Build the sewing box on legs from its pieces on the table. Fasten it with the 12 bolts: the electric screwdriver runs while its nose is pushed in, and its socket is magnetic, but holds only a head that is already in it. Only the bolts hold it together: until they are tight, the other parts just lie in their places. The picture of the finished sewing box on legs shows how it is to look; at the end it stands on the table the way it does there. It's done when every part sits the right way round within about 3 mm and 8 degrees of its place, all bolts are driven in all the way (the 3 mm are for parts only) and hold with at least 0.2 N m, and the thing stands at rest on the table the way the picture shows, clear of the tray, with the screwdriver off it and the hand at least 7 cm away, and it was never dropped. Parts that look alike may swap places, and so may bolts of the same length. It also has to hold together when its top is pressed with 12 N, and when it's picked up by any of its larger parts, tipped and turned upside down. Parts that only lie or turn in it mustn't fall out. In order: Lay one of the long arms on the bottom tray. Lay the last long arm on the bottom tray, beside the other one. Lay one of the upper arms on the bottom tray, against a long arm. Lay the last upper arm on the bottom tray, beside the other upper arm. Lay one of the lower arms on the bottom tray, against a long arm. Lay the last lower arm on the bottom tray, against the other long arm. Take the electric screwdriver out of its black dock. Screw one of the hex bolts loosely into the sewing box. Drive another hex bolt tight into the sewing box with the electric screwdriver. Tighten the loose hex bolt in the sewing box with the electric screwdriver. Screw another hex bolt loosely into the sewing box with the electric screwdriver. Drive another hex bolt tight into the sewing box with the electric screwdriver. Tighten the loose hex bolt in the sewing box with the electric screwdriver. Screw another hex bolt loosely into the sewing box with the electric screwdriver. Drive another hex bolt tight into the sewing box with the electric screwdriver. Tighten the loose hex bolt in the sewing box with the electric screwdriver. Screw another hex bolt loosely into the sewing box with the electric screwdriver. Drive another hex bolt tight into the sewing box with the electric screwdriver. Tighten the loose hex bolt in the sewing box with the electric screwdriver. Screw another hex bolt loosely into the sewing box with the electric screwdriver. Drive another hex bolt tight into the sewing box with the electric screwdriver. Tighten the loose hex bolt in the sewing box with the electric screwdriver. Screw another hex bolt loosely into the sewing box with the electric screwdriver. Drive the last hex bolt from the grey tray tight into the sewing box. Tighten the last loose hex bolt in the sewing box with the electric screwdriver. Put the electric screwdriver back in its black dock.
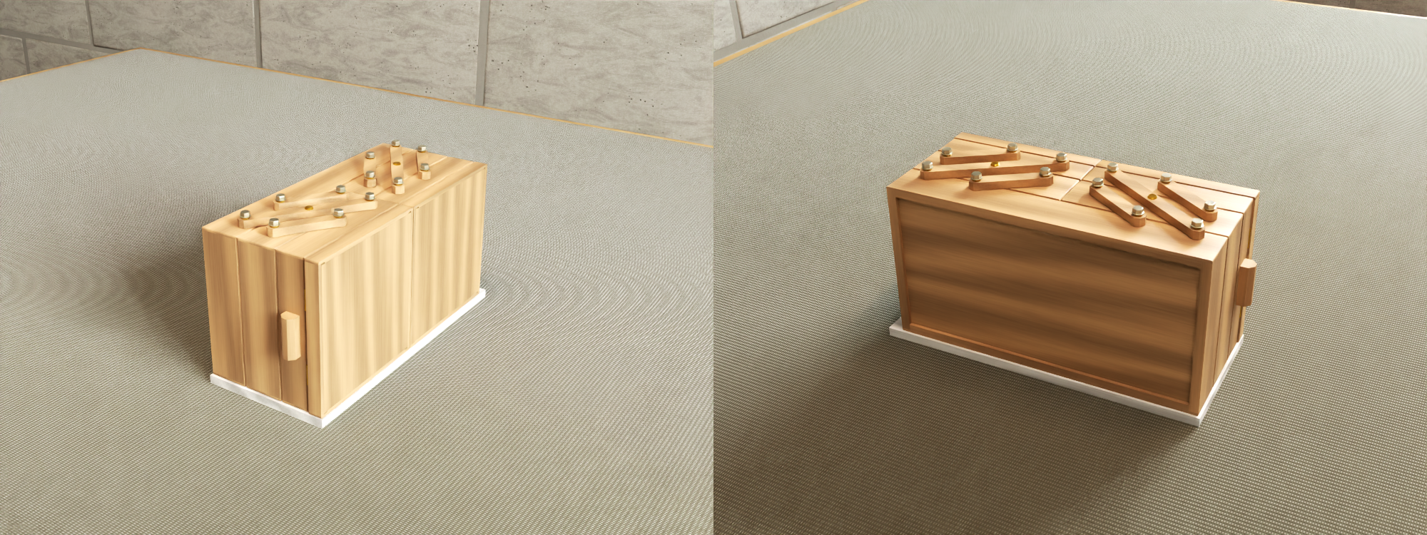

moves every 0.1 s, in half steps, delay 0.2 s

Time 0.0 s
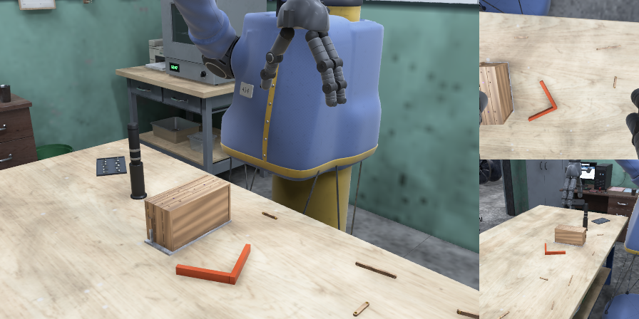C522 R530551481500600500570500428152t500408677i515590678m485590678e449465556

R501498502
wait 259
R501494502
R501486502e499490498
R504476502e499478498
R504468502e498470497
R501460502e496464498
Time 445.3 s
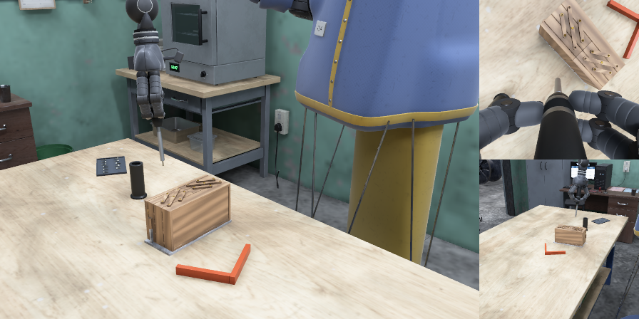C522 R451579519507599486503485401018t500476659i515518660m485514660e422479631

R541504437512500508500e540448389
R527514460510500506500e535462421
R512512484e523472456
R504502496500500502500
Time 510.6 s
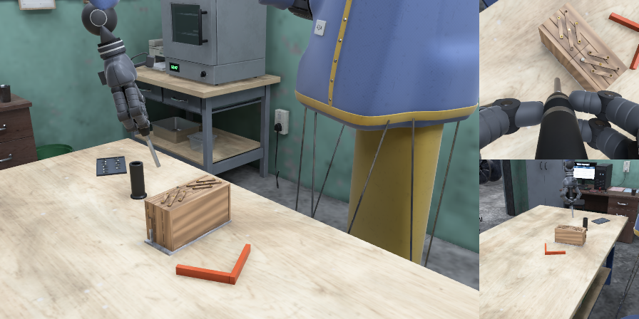C522 R438582520527596497507495400018t500476659i515518660m485514660e425471631

R459488585500496508500e503486576
R459490585500496508500
R459492585500496508500e507490572
R459494585500494508500
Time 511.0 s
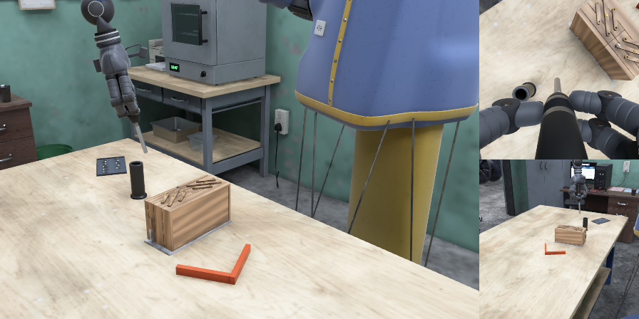C522 R428580539522598497511494401018t500476659i515518660m485514660e425467649

R457494585500494508500
R457498585502496508500e511496568
R457506583502496508500
R459516581500494508500e511508564
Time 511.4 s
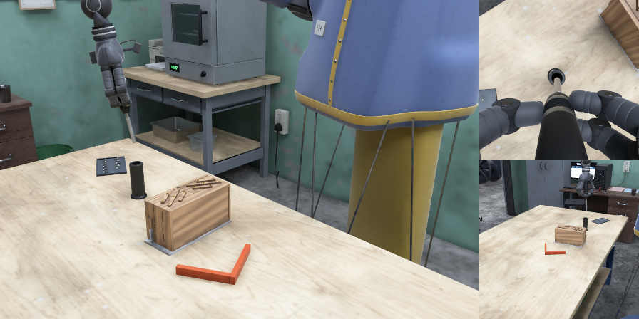C522 R418580559517599497515494401018t500476659i515518660m485514660e428466666

R463528579500494508500
R467538576500496510500
R469550570500496510500e505528552
R471560566500496508500
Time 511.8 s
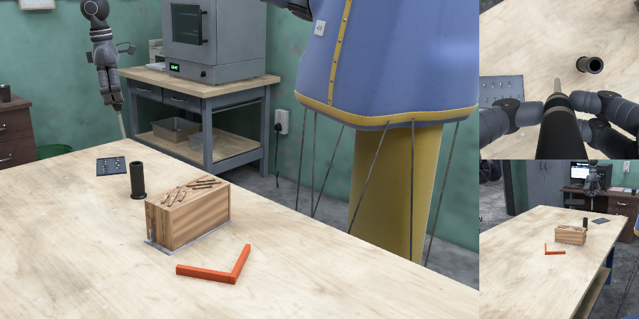C522 R409585576511599497519495402018t500476659i515518660m485514660e430469681

R473566562500496508500
R475570558500496510500e503540538
R477568554502496510500
R479560548500496508500
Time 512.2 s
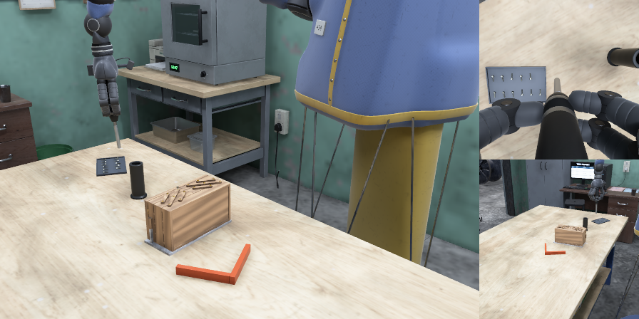C522 R401600591506600497523495403018t500476659i515518660m485514660e431477690

R485546538500496506500
R490532526500498506500
R496512512
hold
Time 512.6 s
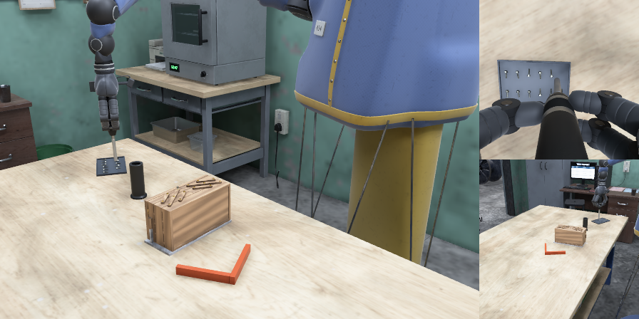C522 R397614601501600497526497403018t500476659i515518660m485514660e432483696

R504494498
hold
hold
hold
